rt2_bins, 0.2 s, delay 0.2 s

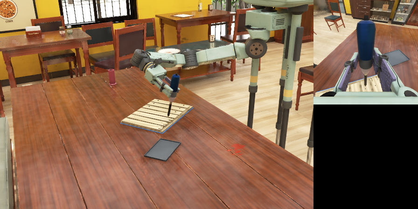R 794 134 172, -29 85 -45, 94 33 1, 37. Base. Camera 1398 1373 690, -36 -85 -39, -91 41 -5

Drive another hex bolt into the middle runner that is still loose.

0 129 125 126 128 128 128 213 128 128 128
